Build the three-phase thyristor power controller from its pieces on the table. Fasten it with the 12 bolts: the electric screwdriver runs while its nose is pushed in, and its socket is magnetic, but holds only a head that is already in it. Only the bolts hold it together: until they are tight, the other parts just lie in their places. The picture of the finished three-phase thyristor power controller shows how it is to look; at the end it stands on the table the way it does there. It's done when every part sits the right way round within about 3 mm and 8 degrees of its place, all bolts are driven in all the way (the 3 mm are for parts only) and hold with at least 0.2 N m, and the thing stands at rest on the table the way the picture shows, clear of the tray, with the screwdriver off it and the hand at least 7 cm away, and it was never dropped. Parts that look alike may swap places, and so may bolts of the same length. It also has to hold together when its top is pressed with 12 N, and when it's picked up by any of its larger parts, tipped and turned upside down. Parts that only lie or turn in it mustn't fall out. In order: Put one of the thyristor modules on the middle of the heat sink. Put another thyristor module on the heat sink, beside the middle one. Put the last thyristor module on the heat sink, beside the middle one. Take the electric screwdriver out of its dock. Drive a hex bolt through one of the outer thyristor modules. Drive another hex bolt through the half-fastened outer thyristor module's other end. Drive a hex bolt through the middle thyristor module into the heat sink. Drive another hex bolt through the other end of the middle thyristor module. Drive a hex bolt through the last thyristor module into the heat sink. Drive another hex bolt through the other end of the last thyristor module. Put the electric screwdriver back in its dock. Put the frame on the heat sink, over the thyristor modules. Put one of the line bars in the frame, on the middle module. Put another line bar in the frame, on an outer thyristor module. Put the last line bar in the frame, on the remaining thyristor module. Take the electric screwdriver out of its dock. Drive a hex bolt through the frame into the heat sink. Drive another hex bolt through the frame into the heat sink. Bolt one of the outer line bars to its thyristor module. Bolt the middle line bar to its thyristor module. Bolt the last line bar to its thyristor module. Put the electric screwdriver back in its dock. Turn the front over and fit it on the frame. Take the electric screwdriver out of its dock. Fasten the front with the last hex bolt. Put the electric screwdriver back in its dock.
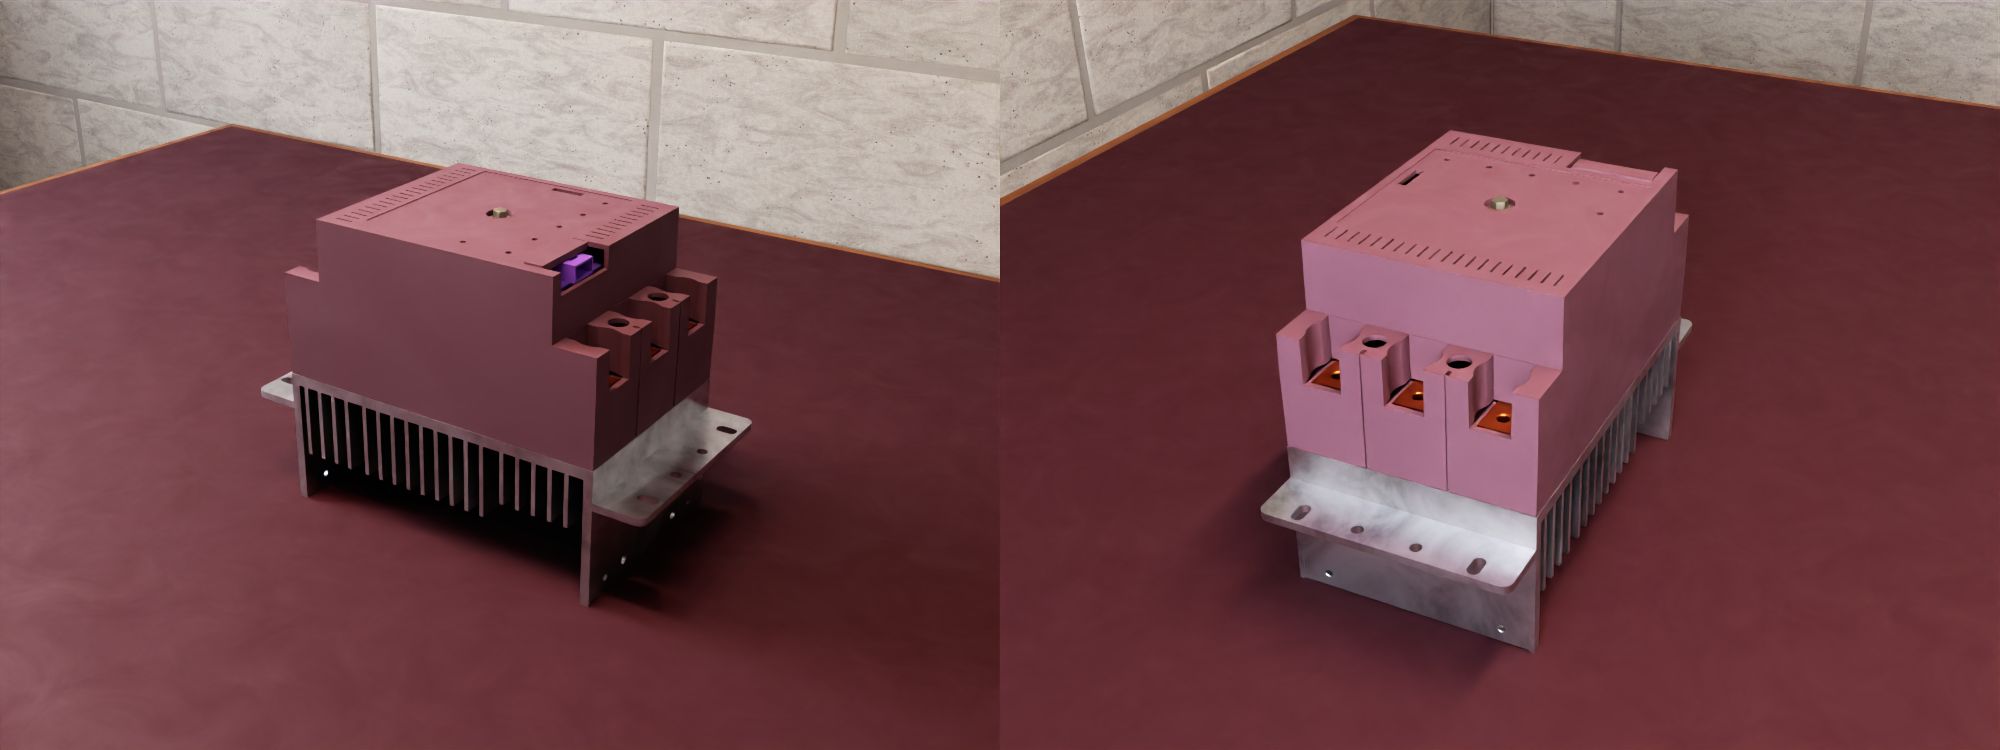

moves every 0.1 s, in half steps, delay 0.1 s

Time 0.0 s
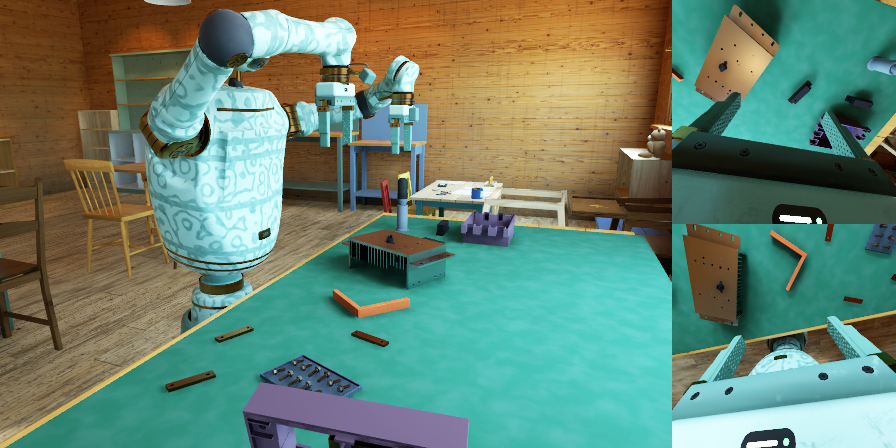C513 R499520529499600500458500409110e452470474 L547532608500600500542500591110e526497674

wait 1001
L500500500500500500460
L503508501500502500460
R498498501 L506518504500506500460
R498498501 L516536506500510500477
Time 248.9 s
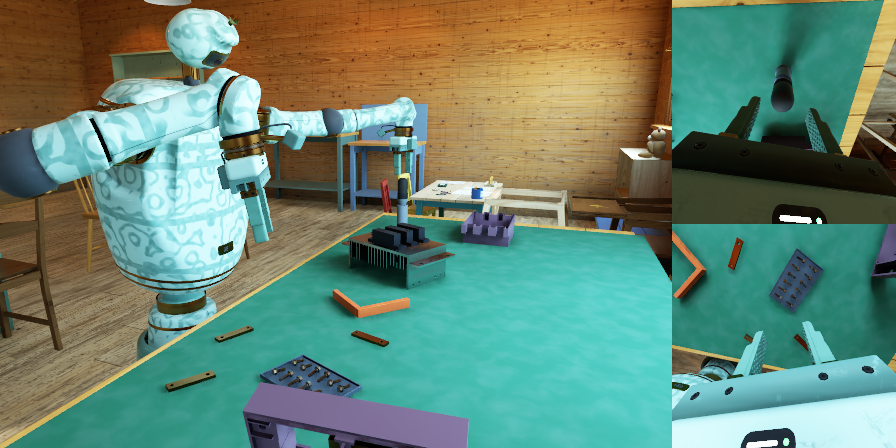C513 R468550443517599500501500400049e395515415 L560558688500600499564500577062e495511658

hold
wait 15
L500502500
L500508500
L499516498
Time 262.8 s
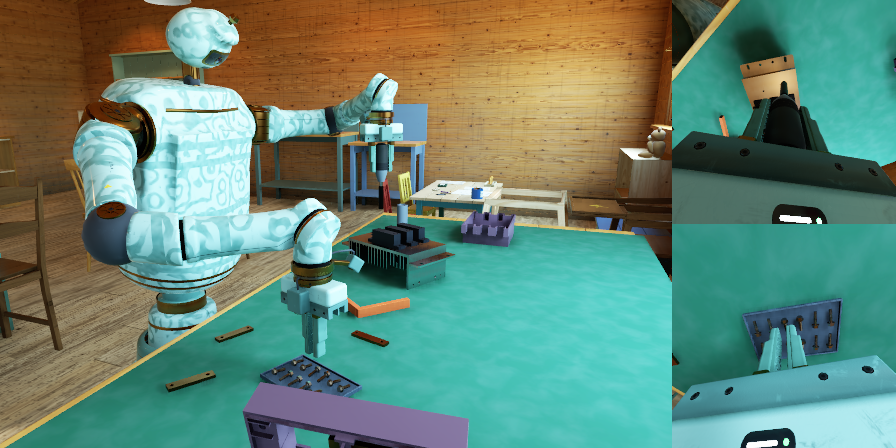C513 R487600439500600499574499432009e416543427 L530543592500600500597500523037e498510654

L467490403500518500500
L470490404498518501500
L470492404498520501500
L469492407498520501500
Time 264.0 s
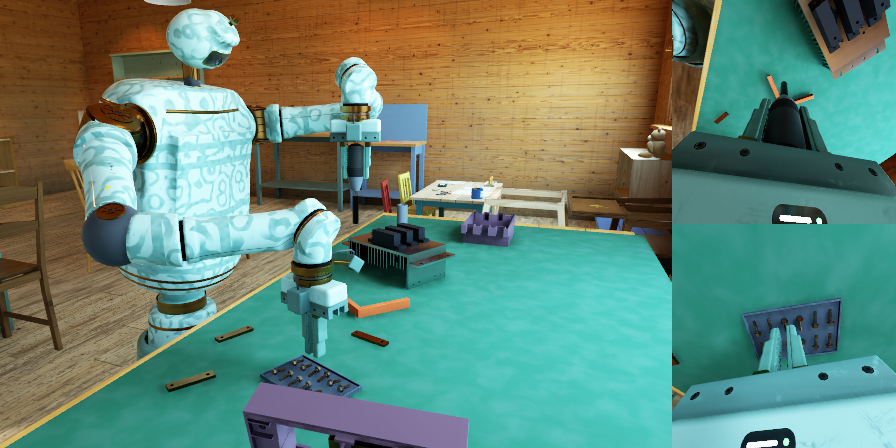C513 R487600439500600499574499432009e416543427 L509539529500600500598500481037e518504598

L472490403498518501500
L472488405497518499500
L473486412497518499500
L475490421497516499500
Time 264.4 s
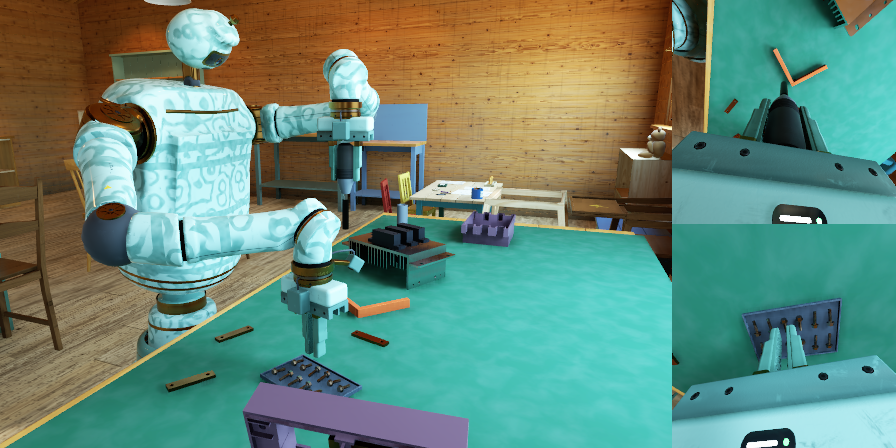C513 R487600439500600499574499432009e416543427 L502537508500600500595501468037e514502577

L481494436497514499500e471508436
L486496458498510501500
L491498478
L496498491
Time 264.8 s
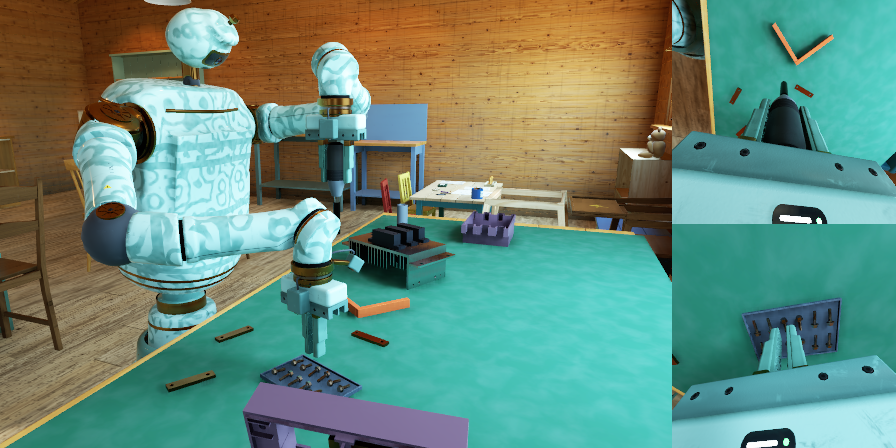C513 R487600439500600499574499432009e416543427 L498536494500600500591500458037e507503563

hold
hold
hold
hold
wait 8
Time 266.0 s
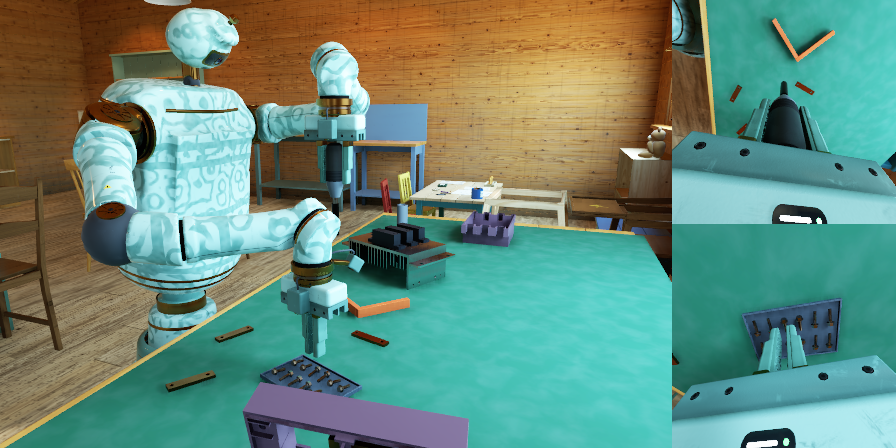C513 R487600439500600499574499432009e416543427 L497536493499600500591500458037e506503562

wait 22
R497502499
R497508497
R493516494498498501500
R492522492
R492524492
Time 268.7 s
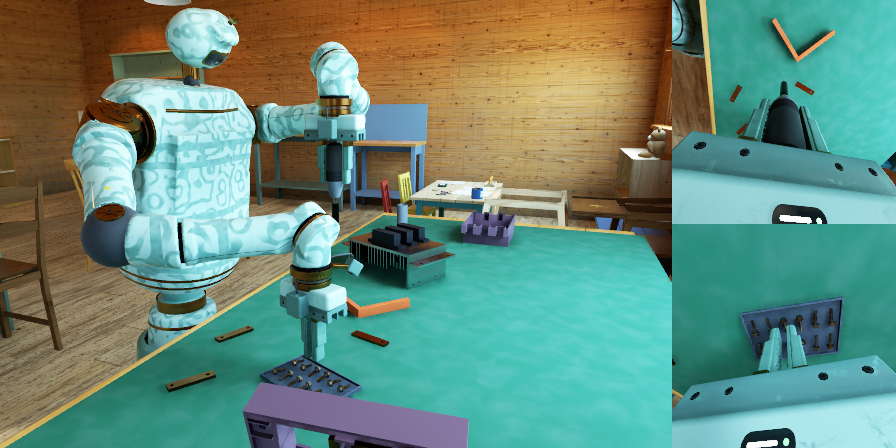C513 R487602438500600499574499433009e415544427 L497536493499600500591500458037e506503562

R496522495
R499518498500500500500
R501514502
R501508502
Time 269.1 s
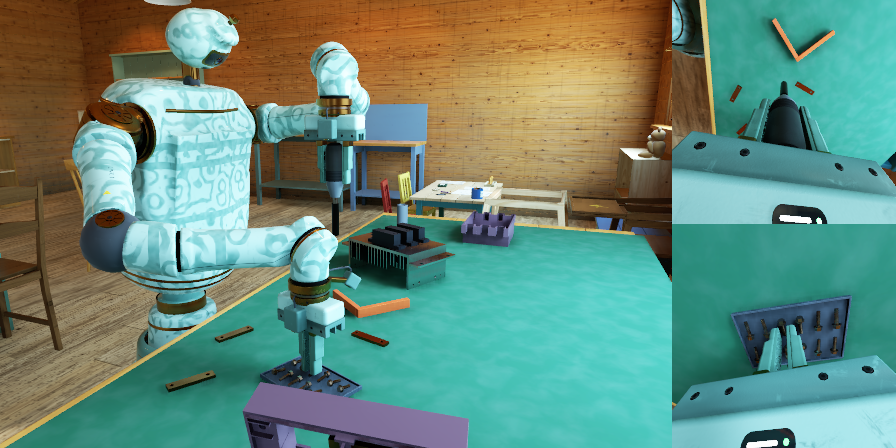C513 R486607437499600499574500433009e414546428 L497536493499600500591500458037e506503562

R500504500
hold
R498500501
R498500501500500500491
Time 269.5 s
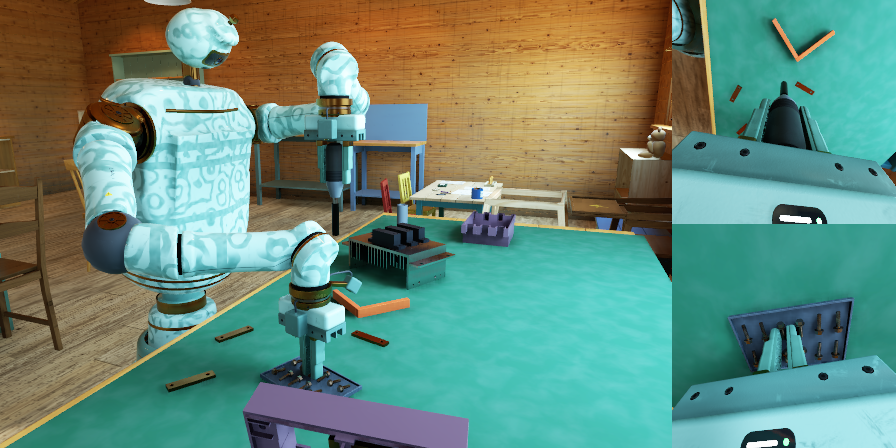C513 R486609437500600499574500433009e415547428 L497536493499600500591500458037e506503562

R498498501
hold
hold
hold
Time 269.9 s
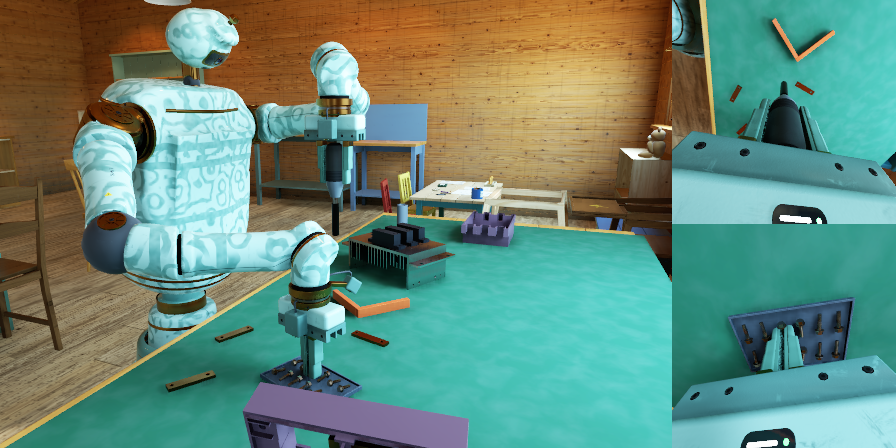C513 R486609437500600499574500433004e415547428 L497536493499600500591500458037e506503562

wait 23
R499490503
R500480504504500498500
R503468512508498494500
R506460524515498489500
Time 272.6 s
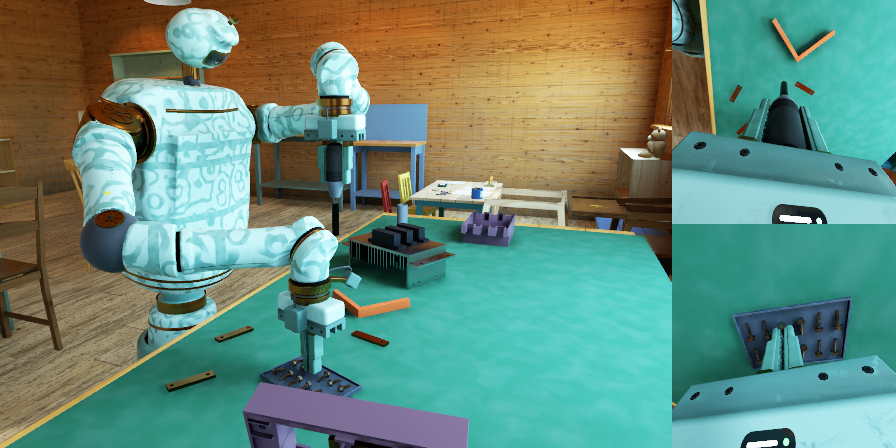C513 R486606438501600501574500433004e414546428 L497536493499600500591500458037e506503562

R508458540525498483500
R511460552534496477500
R514462557538496473500
R515462561541496469500
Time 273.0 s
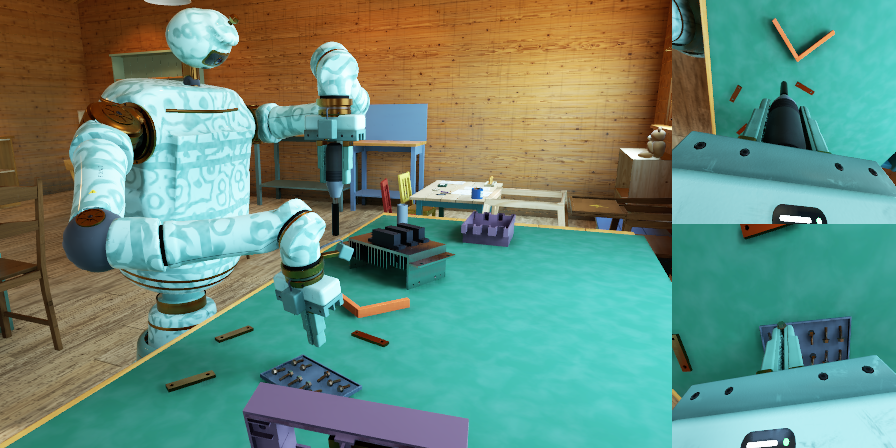C513 R489597447515597521576502435004e409545426 L497536493499600500591500458037e506503562

R518460562541496469500e467526505
R518458562539496470500
R518458562539496470500
R519458559541496469500
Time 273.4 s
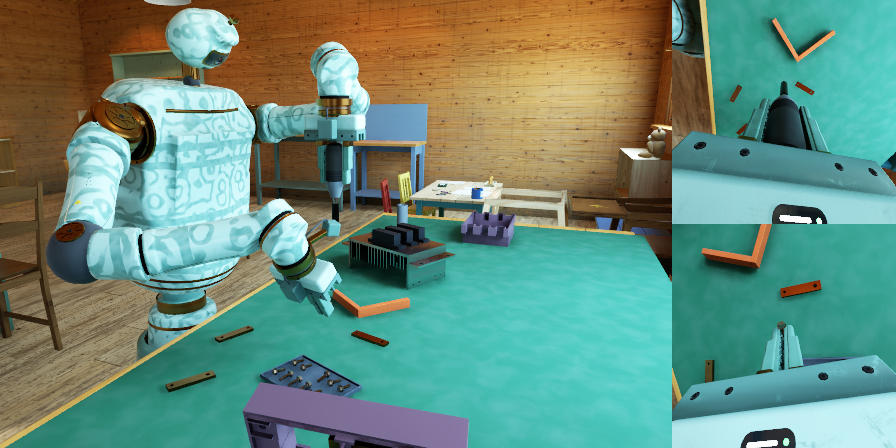C513 R493589461535580548579503438004e402549426 L497536493499600500591501458037e506503562

R519458559540496467500
R516456558539498468500
R511456556539498468500
R510456554539498468500
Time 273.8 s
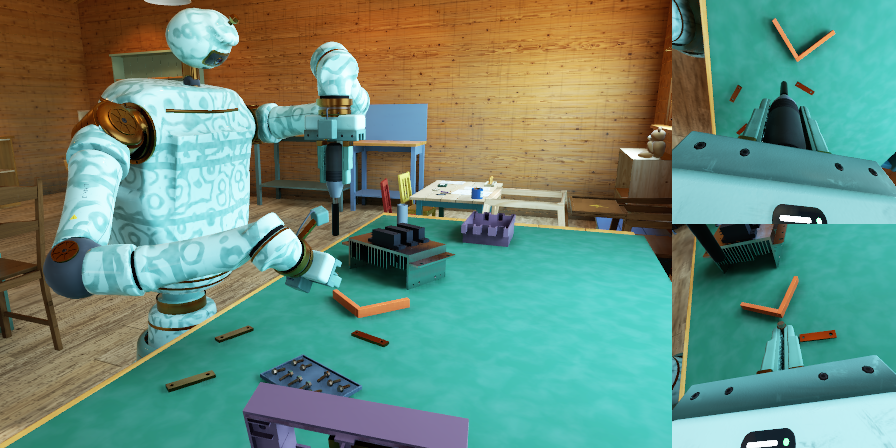C513 R497579473549553569581502441004e398557430 L497536493499600500591500458037e506503562

R514460553536500472500
R516468552531500476500
R516480548521498482500
R517488539512500488500
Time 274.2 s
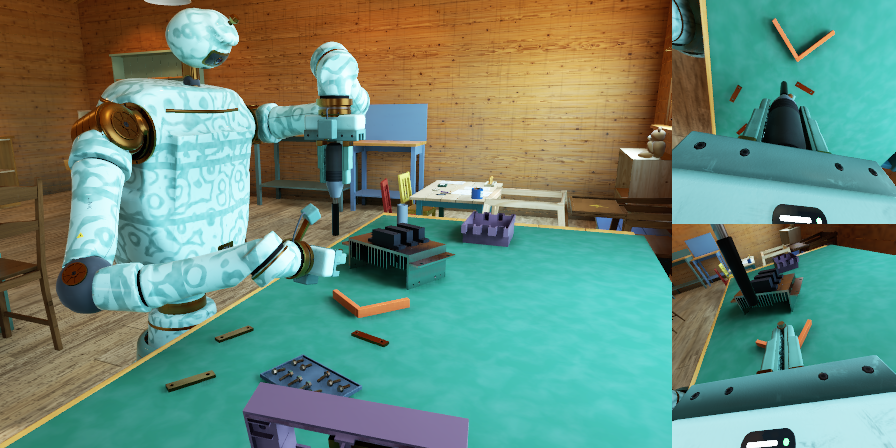C513 R500572485556523579581500442004e397567439 L497536493499600500591500458037e506503562

R514496527507500495500
R509500516
hold
R501500502
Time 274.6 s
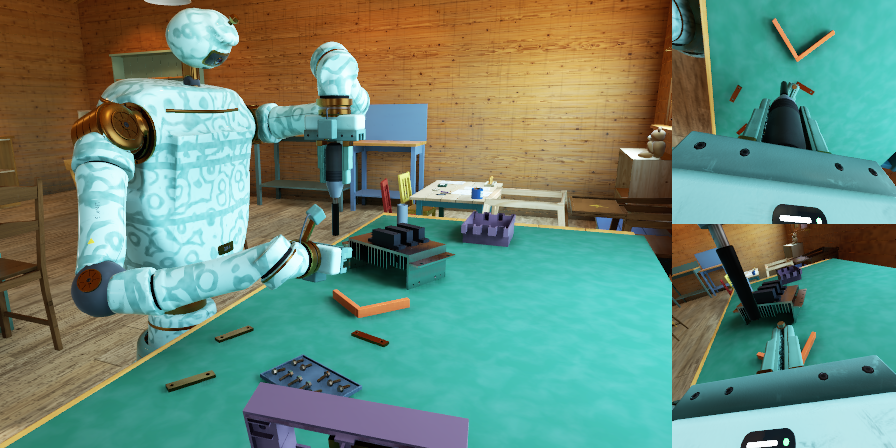C513 R503571490557518580582499442004e400570444 L497536493499600500591500458037e506503561

hold
R499498503
hold
hold
hold
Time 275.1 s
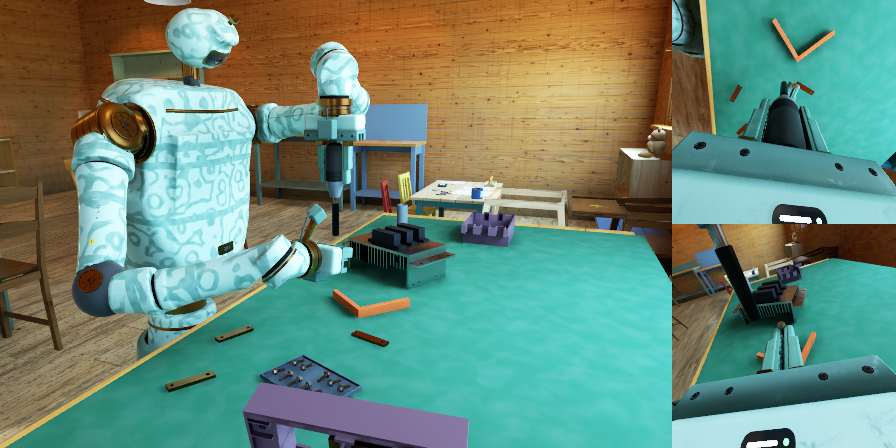C513 R503571490557518580582499442004e400570444 L497536493499600500591500458037e506503562

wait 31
L500496500500502500500
L504498498500504500500
L508500494499506498500
L515502489499512498500
L520504487500516500500
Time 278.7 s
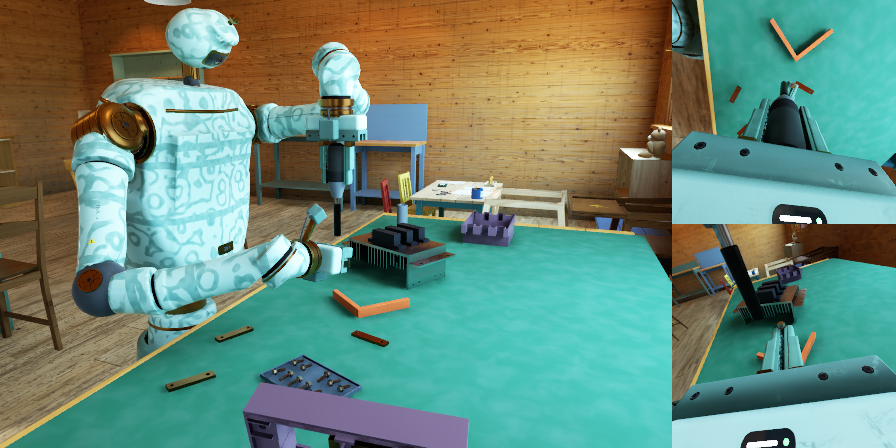C513 R503571490557518580582499442004e400570444 L499536492500600500589500455037e506504561

L519506488500516500500e493506490
L513506490499512498500
R498498501 L507502495499506498500
L500500500
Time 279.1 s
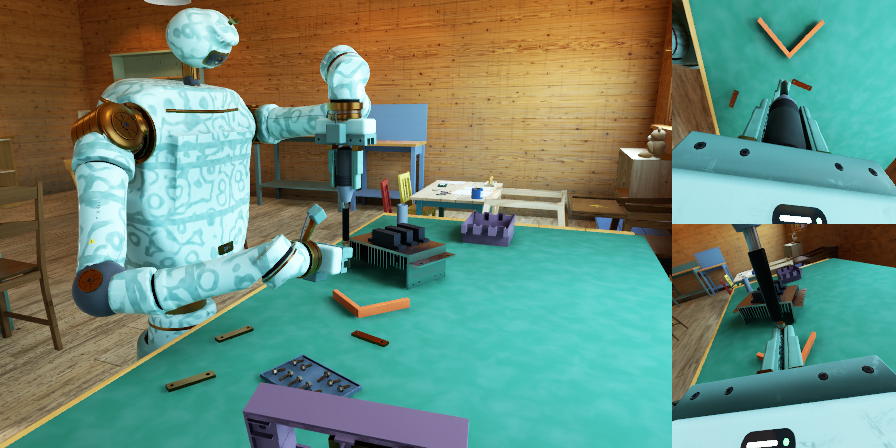C513 R503571490557518580582499442004e400570444 L503538489500600500584500446037e505505558

L498500501
L498500501
hold
hold
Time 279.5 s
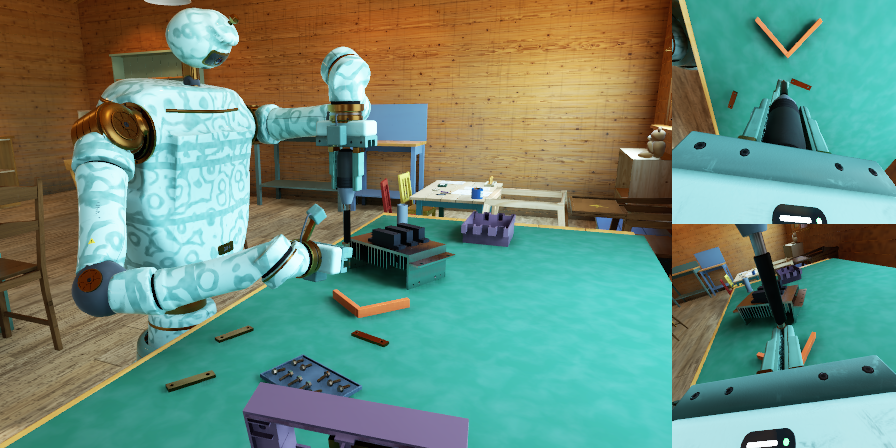C513 R503571490557518580582499442004e400570444 L503538489500600500584500445037e505506558

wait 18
L498500501
L498502501
L498504501
L498502501500506500500
